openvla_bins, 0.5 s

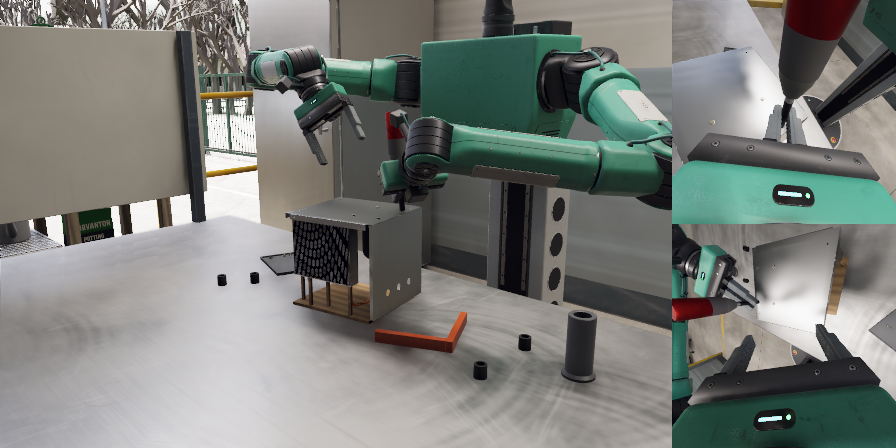R 9 -159 1245, 40 88 -24, -76 47 44, 90. L 123 -54 1147, -11 33 94, 98 -13 16, 8. Camera 438, -3 -97 -24

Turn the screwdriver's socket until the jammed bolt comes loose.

128 128 128 128 128 128 209 127 128 128 126 61 112 0
